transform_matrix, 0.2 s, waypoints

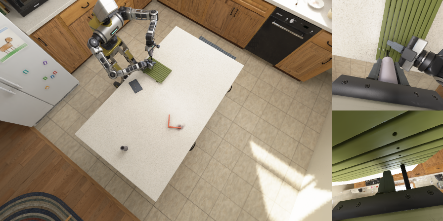R 486 82 56, 20 79 -58, -97 24 0, 0. L 446 88 176, 0 0 -100, -7 -100 0, 34. Base. Camera 1065 -690 1364, -13 27 -95, 85 53 4
right matrix: -0.140 -0.970 0.196 0.486 -0.558 0.241 0.794 0.082 -0.818 0.002 -0.576 0.056; gripper: 0.000
left matrix: 0.998 -0.069 0.003 0.446 -0.069 -0.998 0.002 0.088 0.002 -0.002 -1.000 0.176; gripper: 0.034
base: 0.000 0.000 0.000

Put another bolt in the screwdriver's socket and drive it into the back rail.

right matrix: -0.142 -0.970 0.195 0.487 -0.558 0.241 0.794 0.081 -0.818 0.003 -0.576 0.056; gripper: 0.001
left matrix: 0.997 -0.074 -0.002 0.447 -0.074 -0.997 -0.003 0.088 -0.002 0.003 -1.000 0.171; gripper: 0.024
base: 0.000 0.000 0.001
